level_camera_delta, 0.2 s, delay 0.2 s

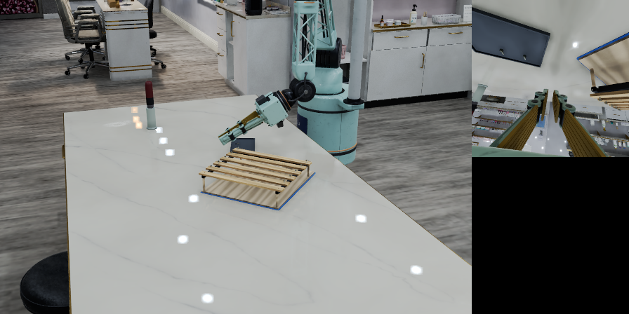R -48 709 1940, -85 50 -14, 16 -1 -99, 14. Base. Camera 786, 0 38 93, 100 1 0

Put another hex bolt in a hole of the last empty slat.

R548530565499510525500
